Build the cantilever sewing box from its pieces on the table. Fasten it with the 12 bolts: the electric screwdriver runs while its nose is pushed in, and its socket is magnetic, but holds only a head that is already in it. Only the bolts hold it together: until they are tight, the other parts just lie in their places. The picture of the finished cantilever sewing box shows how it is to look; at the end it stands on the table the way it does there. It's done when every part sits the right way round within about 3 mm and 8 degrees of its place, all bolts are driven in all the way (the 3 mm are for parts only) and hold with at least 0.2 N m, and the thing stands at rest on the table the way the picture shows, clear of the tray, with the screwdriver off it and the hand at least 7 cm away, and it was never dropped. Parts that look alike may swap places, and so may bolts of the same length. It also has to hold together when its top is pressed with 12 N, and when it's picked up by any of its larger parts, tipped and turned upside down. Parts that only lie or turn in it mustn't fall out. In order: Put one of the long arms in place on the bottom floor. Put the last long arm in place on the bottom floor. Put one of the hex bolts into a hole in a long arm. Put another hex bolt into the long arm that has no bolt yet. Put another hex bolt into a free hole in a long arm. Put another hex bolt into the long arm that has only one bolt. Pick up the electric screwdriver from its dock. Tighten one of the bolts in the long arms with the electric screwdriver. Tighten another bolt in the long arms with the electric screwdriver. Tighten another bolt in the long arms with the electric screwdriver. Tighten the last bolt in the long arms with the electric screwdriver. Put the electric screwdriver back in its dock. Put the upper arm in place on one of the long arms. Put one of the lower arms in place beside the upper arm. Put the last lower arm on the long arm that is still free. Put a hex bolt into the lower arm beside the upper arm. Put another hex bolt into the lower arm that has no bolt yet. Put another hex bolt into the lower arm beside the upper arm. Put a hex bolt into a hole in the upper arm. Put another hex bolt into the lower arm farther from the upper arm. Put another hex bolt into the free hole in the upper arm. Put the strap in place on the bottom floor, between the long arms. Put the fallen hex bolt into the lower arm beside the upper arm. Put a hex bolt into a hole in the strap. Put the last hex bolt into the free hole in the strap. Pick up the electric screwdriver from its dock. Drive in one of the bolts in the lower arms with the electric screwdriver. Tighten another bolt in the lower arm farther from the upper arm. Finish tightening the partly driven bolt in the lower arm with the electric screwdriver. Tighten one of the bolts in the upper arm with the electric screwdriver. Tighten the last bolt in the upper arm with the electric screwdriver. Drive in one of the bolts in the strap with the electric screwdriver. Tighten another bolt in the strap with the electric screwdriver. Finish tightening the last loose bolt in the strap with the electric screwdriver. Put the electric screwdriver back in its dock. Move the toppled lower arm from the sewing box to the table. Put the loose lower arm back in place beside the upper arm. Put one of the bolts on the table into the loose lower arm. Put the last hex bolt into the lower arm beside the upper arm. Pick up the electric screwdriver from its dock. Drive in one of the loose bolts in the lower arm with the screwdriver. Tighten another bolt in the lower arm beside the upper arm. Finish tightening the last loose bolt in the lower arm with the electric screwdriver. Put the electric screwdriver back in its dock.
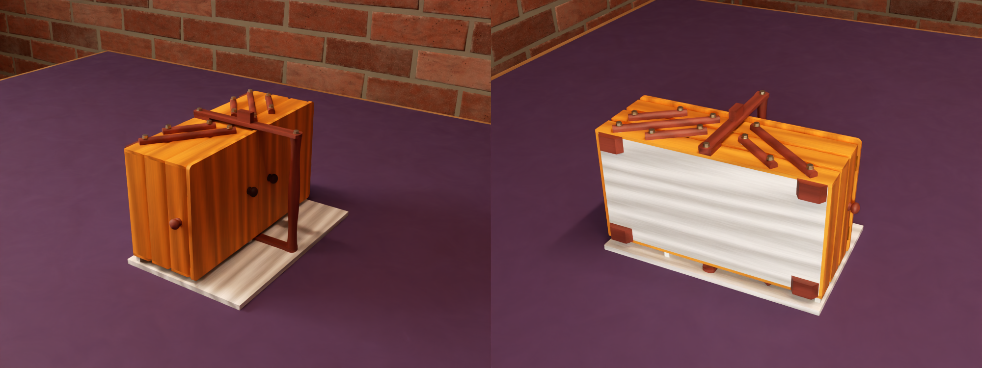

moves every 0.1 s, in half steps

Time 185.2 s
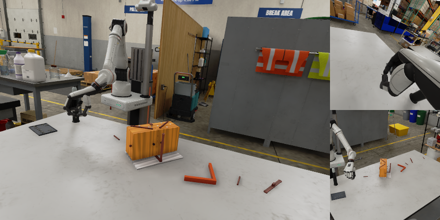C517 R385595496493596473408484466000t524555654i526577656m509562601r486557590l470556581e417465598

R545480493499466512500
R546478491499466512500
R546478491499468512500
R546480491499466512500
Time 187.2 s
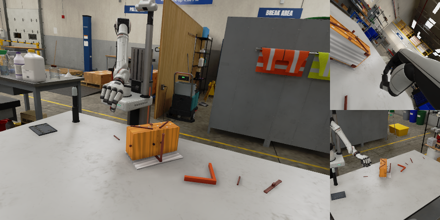C517 R439579485485586451522455414000t524555654i526577656m509562601r486557590l470556581e421461611

R549488494495468513500
R549486494495466513500
R549484494494466515500
R549486494495468513500
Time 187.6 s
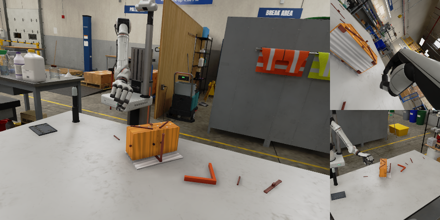C517 R449576483487582445545456423000t524555654i526577656m509562601r486557590l470556581e421461611

R550486492493468513500
R548486490493466513500
R548488492493466513500
R548490492493466513500
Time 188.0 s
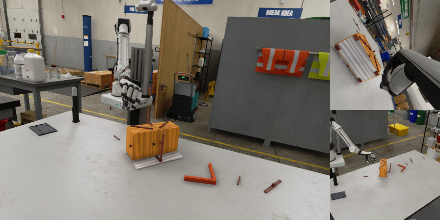C517 R462573481493577437570459442000t524555654i526577656m509562601r486557589l470556581e422461609

R548490492493466511500
R547490494493468511500
R547490494493466511500
R547490494493466511500
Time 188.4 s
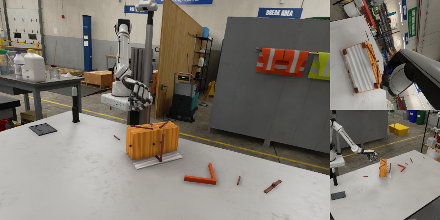C517 R473571479501574432586465464000t524555654i526577656m509562601r486557589l470556581e423462605

R547492494493466511500
R550492492494466509500
R550492492496464509500
R549492494496464509500
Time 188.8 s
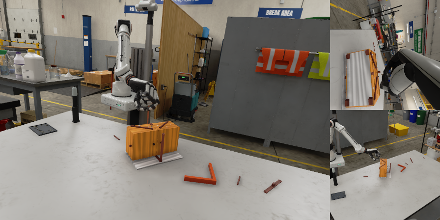C517 R485570478513571431596473489000t524555654i526577656m509562601r486557589l470556581e424464600

R549494496497466510500
R550498497499466510500
R548502498501464511500
R545504501501466511500
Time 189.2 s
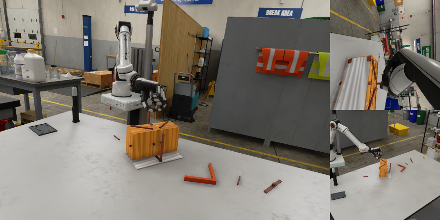C517 R497571477524572435597482515000t524555654i526577656m509562601r486557589l470556581e427468593

R543504503503466511500
R541504502507466512500
R538506504511470515500
R540510506512470518500
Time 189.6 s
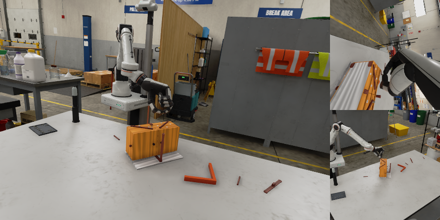C517 R507573479530579446592491538000t524555654i526577656m509562601r486557589l470556581e430473585

R541512509511472519500
R535514509513478520500
R528516511512484516500
R520518509508490510500
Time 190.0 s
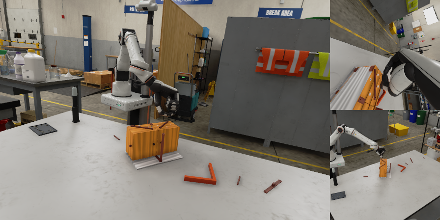C517 R514577481526587458586500552000t524555654i526577656m509562601r486557589l470556581e436480577

R513518507503494505500
R503514503
R499506502501500498500
hold
